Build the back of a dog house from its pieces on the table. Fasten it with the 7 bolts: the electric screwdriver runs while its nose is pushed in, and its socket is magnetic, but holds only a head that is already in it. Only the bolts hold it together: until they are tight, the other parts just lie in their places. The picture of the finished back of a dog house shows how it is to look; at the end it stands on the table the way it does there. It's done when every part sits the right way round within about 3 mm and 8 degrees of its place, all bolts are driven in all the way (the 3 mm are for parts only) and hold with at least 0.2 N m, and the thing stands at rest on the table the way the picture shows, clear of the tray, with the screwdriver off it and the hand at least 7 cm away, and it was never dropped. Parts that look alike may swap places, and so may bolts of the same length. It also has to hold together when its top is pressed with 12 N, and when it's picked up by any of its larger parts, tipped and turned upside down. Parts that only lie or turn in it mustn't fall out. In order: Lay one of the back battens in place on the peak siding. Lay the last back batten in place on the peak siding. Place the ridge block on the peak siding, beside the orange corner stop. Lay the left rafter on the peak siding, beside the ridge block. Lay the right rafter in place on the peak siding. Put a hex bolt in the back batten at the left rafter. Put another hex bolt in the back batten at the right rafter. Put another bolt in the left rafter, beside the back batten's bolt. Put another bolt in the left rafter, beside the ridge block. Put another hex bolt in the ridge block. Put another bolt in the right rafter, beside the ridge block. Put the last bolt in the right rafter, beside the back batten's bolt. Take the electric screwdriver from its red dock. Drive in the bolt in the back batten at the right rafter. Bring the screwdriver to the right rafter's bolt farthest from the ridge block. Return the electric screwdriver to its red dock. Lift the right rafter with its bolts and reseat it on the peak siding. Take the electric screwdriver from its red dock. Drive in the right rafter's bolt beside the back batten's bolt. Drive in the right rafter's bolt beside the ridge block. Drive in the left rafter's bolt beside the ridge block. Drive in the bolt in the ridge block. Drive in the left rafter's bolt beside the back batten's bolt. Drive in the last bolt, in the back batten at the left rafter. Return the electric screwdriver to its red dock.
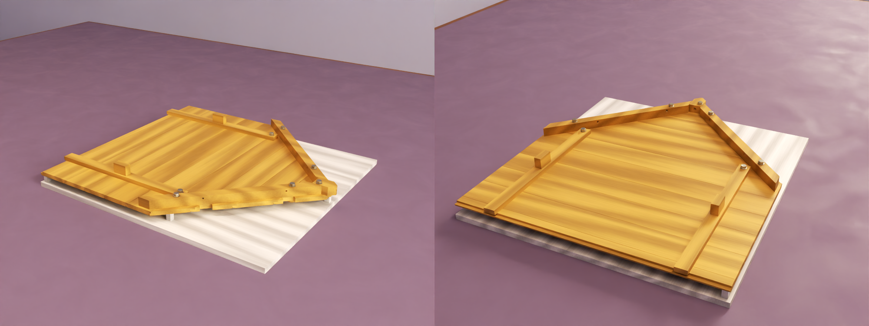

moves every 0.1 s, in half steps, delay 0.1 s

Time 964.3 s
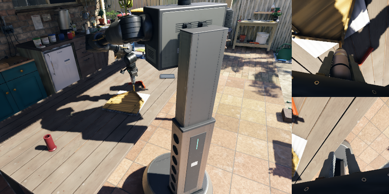C531 R544632592500600500592500538026e597540607 L465653574500594534456470585032e414564524

L502504478514500500500
L502500488510500502500
L502496494506500500500
L502494496504500500500
hold
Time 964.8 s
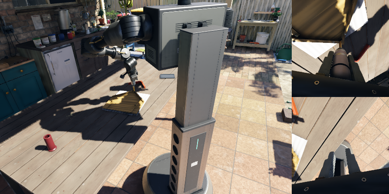C531 R544632592500600500592500538026e597540607 L465654569499589545456459580032e409567517

hold
hold
hold
hold
hold
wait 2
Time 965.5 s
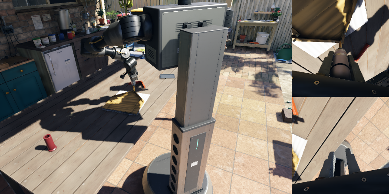C531 R544632592500600500592500538026e597540607 L466653569499589546456458580032e409567516

hold
hold
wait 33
L502492500
L504478498498500500500
L512468492494504500500
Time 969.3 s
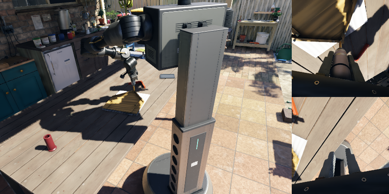C531 R544632592500600500592500538026e597540607 L466652569499589546456458580032e409567516

L526470474482510500500
L542476454468516500500
L557478439458518502500
L563482433454518506500e567458583
L557488435456518506500e571448581
